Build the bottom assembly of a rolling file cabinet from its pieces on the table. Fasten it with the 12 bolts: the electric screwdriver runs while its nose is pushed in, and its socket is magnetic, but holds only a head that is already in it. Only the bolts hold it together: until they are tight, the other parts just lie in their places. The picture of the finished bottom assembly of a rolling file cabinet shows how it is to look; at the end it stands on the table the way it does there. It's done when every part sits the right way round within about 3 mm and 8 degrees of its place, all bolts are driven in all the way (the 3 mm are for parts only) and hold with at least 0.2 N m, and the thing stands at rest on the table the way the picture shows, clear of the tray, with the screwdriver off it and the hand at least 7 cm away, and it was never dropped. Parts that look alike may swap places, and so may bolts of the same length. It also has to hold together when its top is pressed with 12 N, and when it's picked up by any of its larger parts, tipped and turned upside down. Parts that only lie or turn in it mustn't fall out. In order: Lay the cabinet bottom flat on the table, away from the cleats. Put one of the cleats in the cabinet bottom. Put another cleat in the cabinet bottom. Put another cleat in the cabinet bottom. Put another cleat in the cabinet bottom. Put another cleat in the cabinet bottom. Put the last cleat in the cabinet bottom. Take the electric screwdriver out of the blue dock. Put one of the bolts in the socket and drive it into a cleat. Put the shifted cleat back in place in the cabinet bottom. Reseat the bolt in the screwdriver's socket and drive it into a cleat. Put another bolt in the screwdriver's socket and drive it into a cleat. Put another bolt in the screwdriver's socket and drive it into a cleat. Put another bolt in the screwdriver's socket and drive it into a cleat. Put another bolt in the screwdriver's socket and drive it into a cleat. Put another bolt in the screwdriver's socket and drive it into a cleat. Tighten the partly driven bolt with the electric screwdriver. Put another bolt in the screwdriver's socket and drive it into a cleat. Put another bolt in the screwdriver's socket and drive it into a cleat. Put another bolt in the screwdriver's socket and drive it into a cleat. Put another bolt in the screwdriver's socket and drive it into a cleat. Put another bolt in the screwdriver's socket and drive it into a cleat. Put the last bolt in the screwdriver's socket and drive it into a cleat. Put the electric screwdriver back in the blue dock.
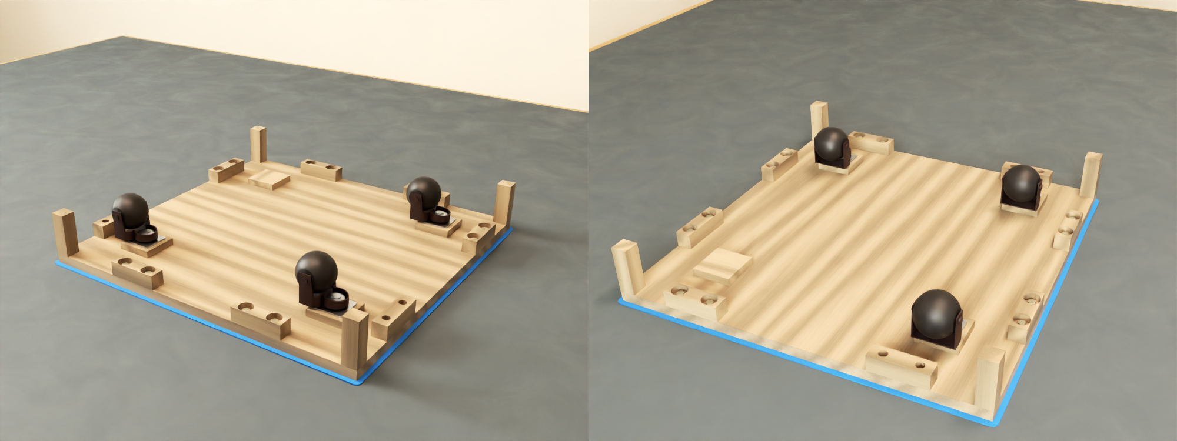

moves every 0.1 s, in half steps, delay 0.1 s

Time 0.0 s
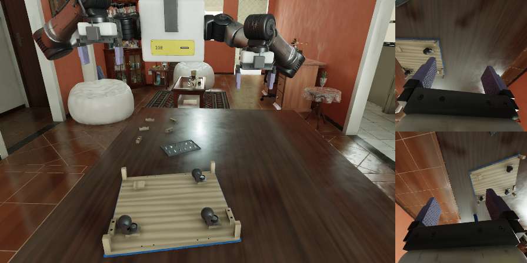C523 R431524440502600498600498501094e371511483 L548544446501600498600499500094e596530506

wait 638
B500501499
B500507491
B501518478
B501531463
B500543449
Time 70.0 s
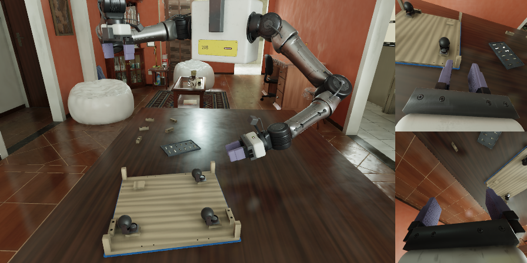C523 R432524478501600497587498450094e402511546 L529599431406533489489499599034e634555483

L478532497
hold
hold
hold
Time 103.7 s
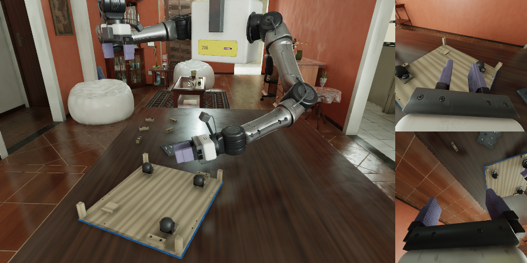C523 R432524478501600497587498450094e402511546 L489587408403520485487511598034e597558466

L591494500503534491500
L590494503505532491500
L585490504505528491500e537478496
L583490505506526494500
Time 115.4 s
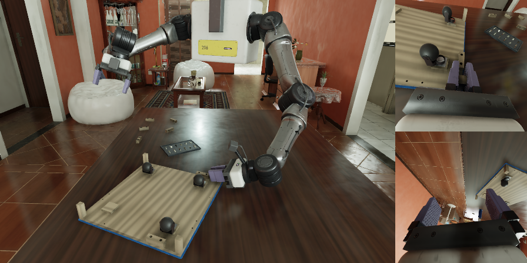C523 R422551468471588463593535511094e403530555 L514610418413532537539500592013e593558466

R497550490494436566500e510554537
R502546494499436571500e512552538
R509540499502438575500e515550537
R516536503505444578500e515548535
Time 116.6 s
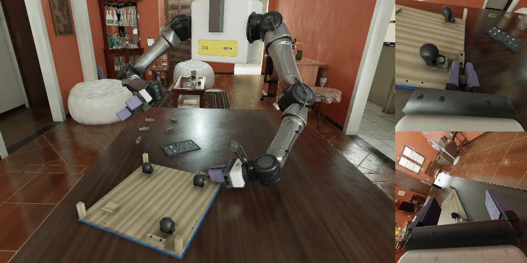C523 R433571470449524417437556555094e412558575 L514610418413532537539500592013e593558466

R546510520506480557500e516522522
R544508519504482550500e514520520
R538504517504486544500e512516519
R532506517502490537500
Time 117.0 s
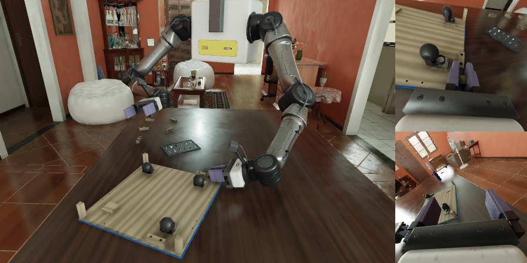C523 R443573474455508411413522545094e415562580 L514610418413532537539500592013e593558466

R527504514501492528500e509510511
R519504511502494520500
R513500506500496513500
hold
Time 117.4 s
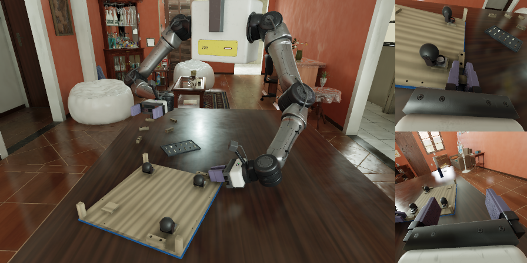C523 R449574476460500408408501540094e417565582 L514610418413532537539500592013e593558466

R500500500
hold
hold
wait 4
L496484499498500493500
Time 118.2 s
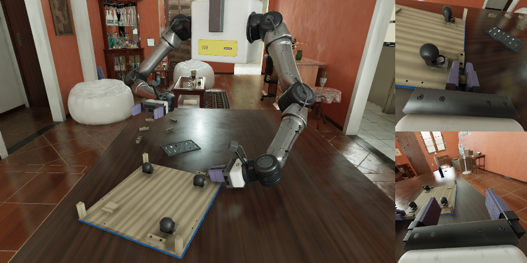C523 R449574477461499408408499539094e417564582 L514610418413532537539500592013e593558466

L494464500494500485500
L489444501491500478500
L490438499491500478500
L485438499491500478500
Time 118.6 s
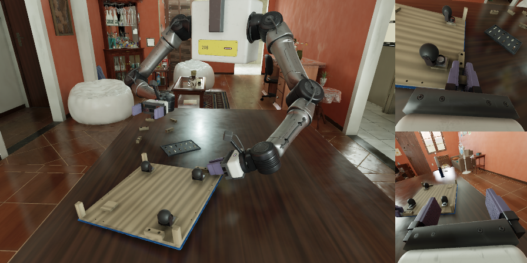C523 R450574477461499408408499539094e417564582 L513603419417544535539499592013e599555464

L482438504491500478500
L478442507491500478500
L478444507490502480500
L476446509490502480500
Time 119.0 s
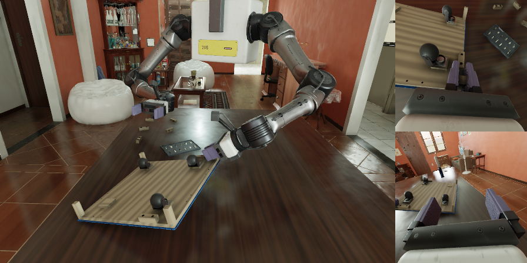C523 R450574477461499408408499539094e417564582 L510592420426560532538498592013e605545459

L473444510490502480500
L473446512490500480500
L471448511490502480500
L469450515490502480500
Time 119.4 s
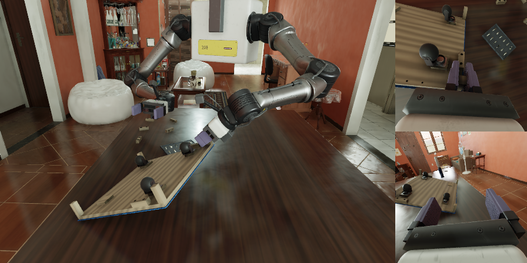C523 R449574477461499408408499539094e417565582 L504581422438574527538498593013e604536454

L467452516490502480500e469460474
L464454517490502480500
L464456517490502480500
L463458517490502480500
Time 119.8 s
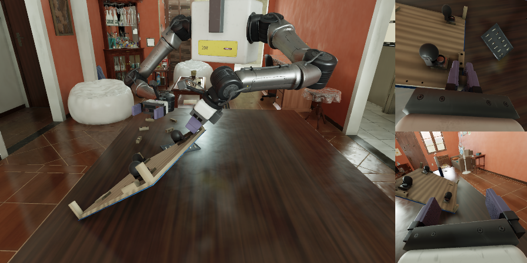C523 R450574477461499408408499539094e417565582 L498572425451585522538498593013e598528448

L461462516490502480500
L456464517490502480500
L454466518492502480500
L454470518493502478500
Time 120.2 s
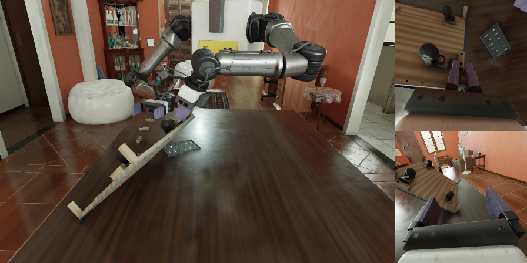C523 R450574477461499408408499539094e417565582 L490564429466593515537498593013e587522445

L453472520491502478500
L450474521491504478500e422466499
L448476522491504478500
L446480522491504478500
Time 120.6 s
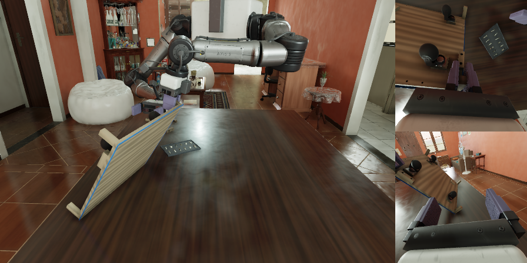C523 R450574477461499408408499539094e417565582 L480558433483598509537498593013e571515444

L446482522491504478500
L446486522492504480500
L446490522492504480500
L443492523490504480500
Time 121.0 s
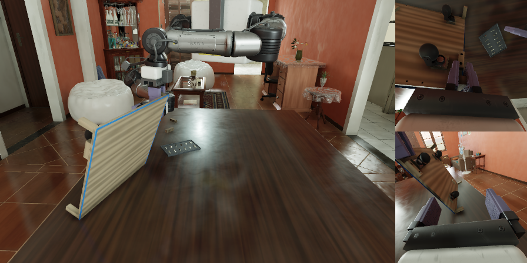C523 R450574477461499408408499539094e417565582 L470554437500600503536498593013e554509447

L441494524491504478500e406476540
L441496524491504478500
L443498525492504480500
L450502523493504483500
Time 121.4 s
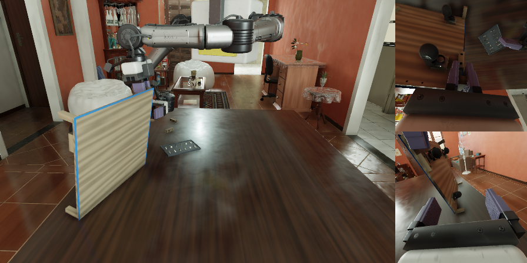C523 R449574477461499408408499539094e417565582 L458551441517598496536498593013e534504455

L457504519494504485500
L472504514496502492500
hold
hold
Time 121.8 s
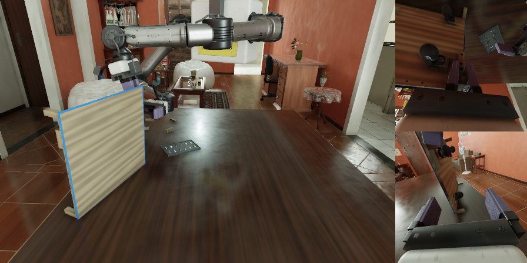C523 R449574477461499408408499539094e417565582 L451551444527596491537498593013e519502466

hold
hold
hold
hold
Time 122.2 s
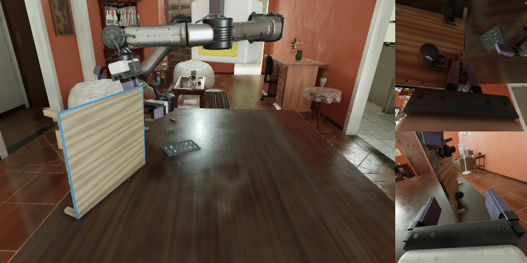C523 R449574477461499408408499539094e417565582 L451551444527596491537498593013e519502466

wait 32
R503504497500500500489
R511514481502500501500
R520524460504500501469
R525534439503500503500
